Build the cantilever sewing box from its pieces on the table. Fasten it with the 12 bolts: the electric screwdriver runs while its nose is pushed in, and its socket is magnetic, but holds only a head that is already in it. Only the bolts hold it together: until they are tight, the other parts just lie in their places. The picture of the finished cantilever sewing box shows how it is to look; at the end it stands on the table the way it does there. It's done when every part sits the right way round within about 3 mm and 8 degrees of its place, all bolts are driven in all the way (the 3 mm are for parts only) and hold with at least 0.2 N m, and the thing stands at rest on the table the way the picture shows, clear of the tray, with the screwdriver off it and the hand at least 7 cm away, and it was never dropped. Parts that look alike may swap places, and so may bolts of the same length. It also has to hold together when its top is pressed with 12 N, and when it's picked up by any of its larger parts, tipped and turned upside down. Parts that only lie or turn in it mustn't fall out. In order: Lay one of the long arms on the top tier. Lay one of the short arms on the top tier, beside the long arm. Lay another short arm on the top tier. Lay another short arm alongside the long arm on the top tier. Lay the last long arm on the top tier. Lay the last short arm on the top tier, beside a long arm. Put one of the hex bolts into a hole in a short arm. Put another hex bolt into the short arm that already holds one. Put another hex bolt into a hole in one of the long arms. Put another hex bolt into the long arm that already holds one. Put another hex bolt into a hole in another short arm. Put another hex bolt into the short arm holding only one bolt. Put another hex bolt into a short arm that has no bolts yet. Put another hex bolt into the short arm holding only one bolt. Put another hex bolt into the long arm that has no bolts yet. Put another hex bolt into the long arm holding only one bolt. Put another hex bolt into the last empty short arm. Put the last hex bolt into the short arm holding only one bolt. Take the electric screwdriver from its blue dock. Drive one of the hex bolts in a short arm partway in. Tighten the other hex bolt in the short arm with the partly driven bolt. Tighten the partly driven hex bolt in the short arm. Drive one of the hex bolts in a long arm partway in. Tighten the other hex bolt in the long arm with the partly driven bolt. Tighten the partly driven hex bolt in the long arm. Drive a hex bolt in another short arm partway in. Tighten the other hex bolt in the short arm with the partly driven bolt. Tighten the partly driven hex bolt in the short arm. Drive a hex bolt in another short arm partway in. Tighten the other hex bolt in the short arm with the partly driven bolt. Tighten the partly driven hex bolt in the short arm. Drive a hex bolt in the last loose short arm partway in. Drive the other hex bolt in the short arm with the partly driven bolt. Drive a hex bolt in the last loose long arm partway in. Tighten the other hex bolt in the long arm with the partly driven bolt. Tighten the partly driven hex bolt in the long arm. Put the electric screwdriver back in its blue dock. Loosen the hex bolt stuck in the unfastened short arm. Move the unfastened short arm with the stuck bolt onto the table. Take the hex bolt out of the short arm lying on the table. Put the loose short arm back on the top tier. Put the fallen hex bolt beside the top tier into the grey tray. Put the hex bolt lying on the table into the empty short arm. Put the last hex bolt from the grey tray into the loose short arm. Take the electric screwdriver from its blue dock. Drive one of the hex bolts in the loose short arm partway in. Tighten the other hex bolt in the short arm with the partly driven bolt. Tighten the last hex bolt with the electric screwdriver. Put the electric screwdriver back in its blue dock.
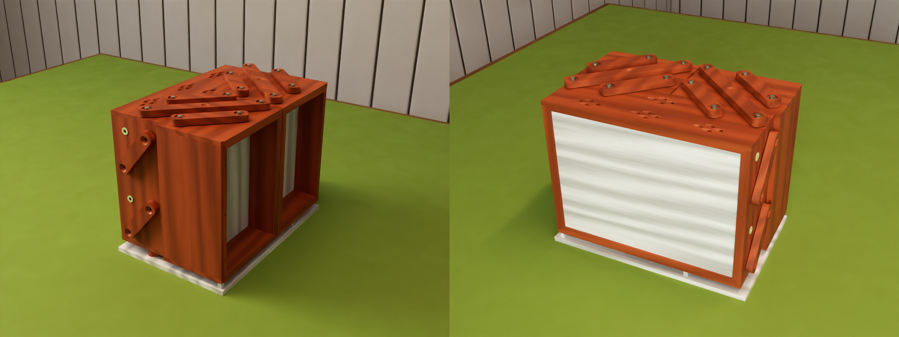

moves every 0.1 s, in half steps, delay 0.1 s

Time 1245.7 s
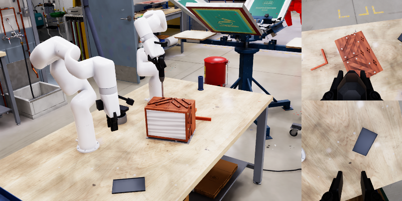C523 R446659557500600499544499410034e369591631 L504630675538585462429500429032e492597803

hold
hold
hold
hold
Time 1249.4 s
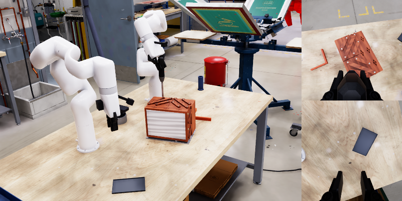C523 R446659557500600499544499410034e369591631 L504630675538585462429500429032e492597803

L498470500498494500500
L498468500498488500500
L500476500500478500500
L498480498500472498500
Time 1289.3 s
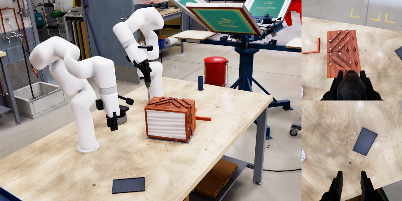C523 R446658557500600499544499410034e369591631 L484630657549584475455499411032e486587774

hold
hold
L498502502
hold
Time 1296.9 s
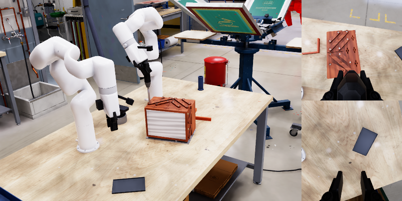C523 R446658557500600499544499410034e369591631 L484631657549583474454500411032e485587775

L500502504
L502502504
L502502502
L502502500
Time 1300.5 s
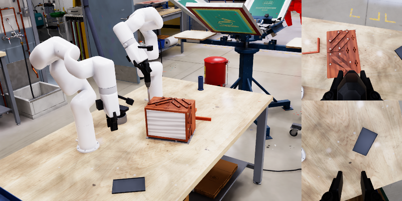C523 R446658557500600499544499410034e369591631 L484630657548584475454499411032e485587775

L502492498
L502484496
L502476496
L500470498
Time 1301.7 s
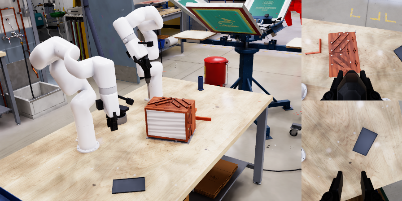C523 R446658557500600499544499410034e369591631 L484624656548585476454500411032e485587773

hold
hold
hold
hold
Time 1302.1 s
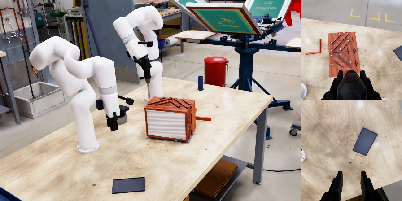C523 R446658557500600499544499410034e369591631 L484624656548585476454500411032e485587773

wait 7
L500500500500494500500
L500506500500482500500
L498512500500472500500
L498516500502466500500
L498514500500466500500
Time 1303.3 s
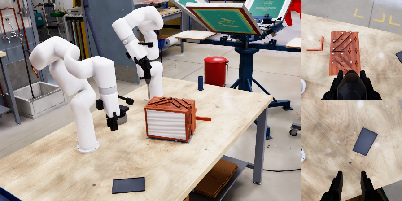C523 R446658557500600499544499410034e369591631 L484626656550585481464500407032e485587769

L500514500500468500500
L498510500500474500500
L500508500
L502506500
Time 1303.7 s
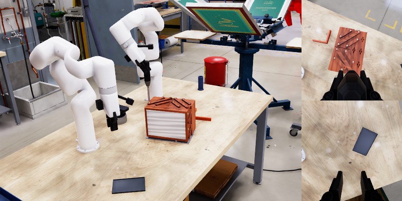C523 R446658557500600499544499410034e369591631 L484629656553585492485500401032e486587761

L498504500500500500500
L498502500
L498502500
L500502500
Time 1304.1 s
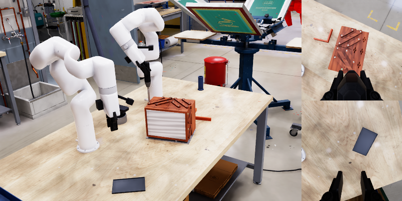C523 R446658557500600499544499410034e369591631 L484630656553585494488501401032e487587760

L500504500
hold
L500504502
L498504502
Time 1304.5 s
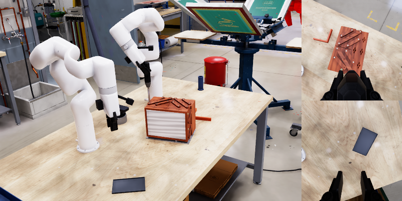C523 R446658557500600499544499410034e369591631 L484630656553584493488500401032e486587760

hold
hold
L500502500
L500500500
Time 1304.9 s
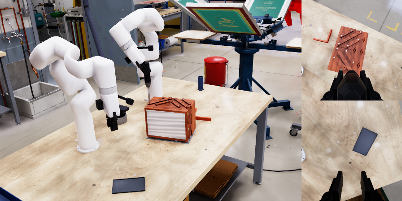C523 R446658557500600499544499410034e369591631 L484631656553584493487500401032e486587761

hold
hold
hold
hold
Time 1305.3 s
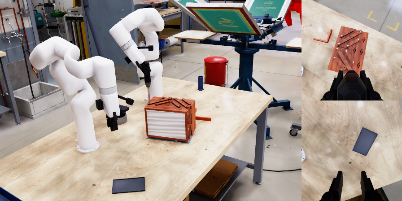C523 R446658557500600499544499410034e369591631 L484630656553584493487500401032e486587760

hold
hold
hold
hold
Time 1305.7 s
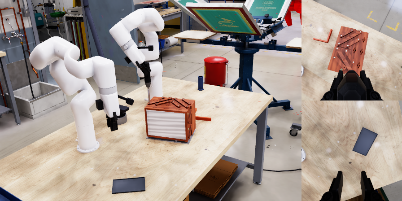C523 R446658557500600499544499410034e369591631 L484630656553584493487500401032e486587760

hold
hold
hold
L498500502
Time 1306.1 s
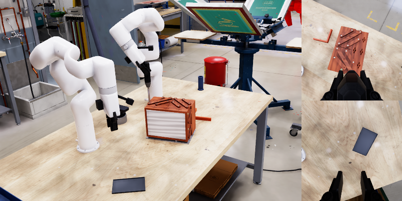C523 R446658557500600499544499410034e369591631 L484630656553584493487500401032e486587760

hold
hold
L498500502
hold
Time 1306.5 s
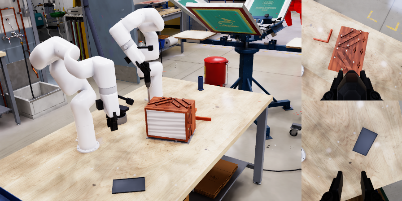C523 R446658557500600499544499410034e369591631 L484630656553584493487500401032e486587760

L498500502
L498500502
hold
hold
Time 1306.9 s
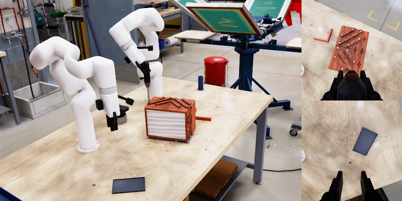C523 R446658557500600499544499410034e369591631 L484631657553585494487500401032e486587761

L498500502
hold
hold
L500502500
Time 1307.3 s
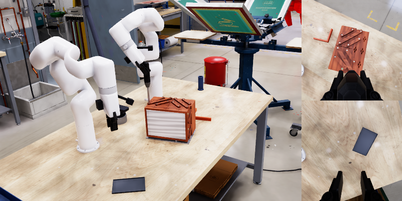C523 R446658557500600499544499410034e369591631 L483631657553584493487500401032e486587761

hold
hold
hold
hold
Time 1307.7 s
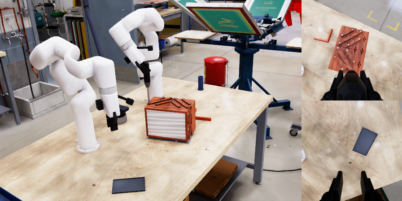C523 R446658557500600499544499410034e369591631 L483631657553584493487500401032e486587761

hold
hold
hold
hold
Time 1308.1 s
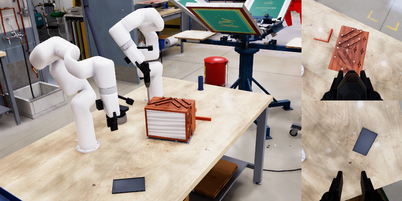C523 R446658557500600499544499410034e369591631 L483631657553584493487500401032e486587761

hold
L500500500
hold
hold
hold
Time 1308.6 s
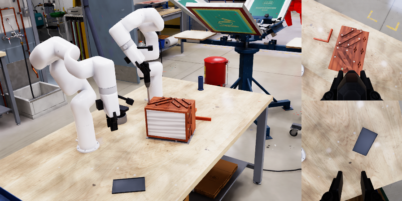C523 R446658557500600499544499410034e369591631 L483631657553584493487500401032e486587761

hold
hold
hold
hold
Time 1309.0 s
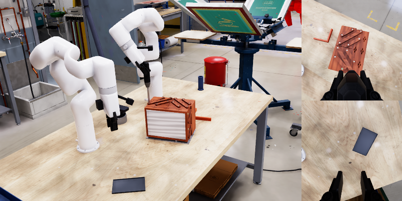C523 R446658557500600499544499410034e369591631 L484631657553585493487500401032e486587761

hold
hold
hold
hold
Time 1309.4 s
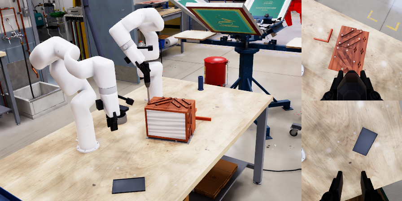C523 R446658557500600499544499410034e369591631 L484631657553585493487500401032e486587761

hold
L500502502
L500508502
L500512502
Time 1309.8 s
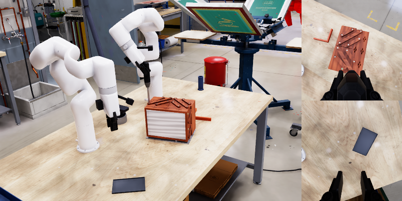C523 R446658557500600499544499410034e369591631 L484631657553585493487500401032e486587761

L500514502
hold
hold
L502510502
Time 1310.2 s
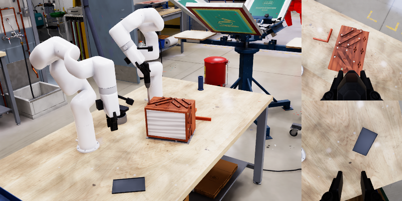C523 R446658557500600499544499410034e369591631 L483632657553584493487499401032e486587762

hold
hold
L500510502
hold
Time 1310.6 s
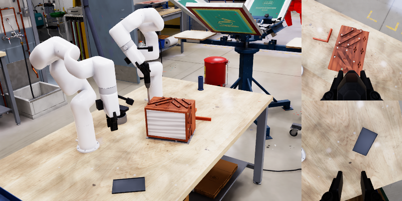C523 R446658557500600499544499410034e369591631 L484632657553584493487499401032e486587762

hold
hold
hold
L500506500
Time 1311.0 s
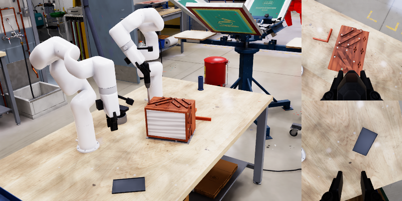C523 R446658557500600499544499410034e369591631 L484632657553584493487499401032e486587762

L500502500
L500498500
L500498500
hold
